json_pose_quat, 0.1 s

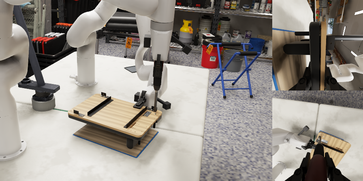R 514 -54 276, -2 12 -99, 15 -98 -12, 36. L 446 -24 83, -14 -99 -1, 0 -1 100, 24. Camera 670 -1010 610, -22 89 -40, 96 26 5
{"right": {"position": [0.514, -0.054, 0.276], "rotation": [0.061, -0.995, -0.076, 0.003], "gripper": 0.036}, "left": {"position": [0.446, -0.024, 0.083], "rotation": [0.701, 0.710, -0.051, -0.048], "gripper": 0.024}}

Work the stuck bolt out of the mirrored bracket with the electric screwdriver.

{"right": {"position": [0.514, -0.070, 0.260], "rotation": [0.095, -0.993, -0.071, 0.009], "gripper": 0.000}, "left": {"position": [0.443, -0.018, 0.068], "rotation": [0.686, 0.724, -0.049, -0.045], "gripper": 0.000}}
